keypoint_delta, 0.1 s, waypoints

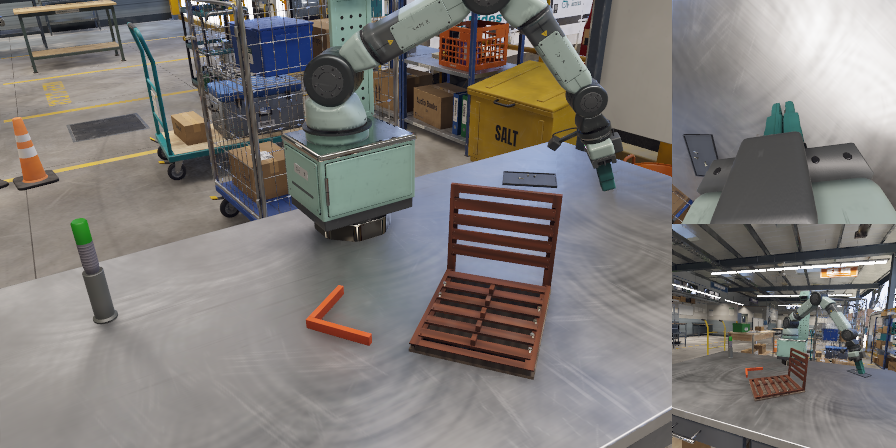R 599 541 1234, 36 93 4, -17 11 -98, 6. Camera 656, -3 44 90, 100 6 0

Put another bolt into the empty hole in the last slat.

R501496446487504500486504509
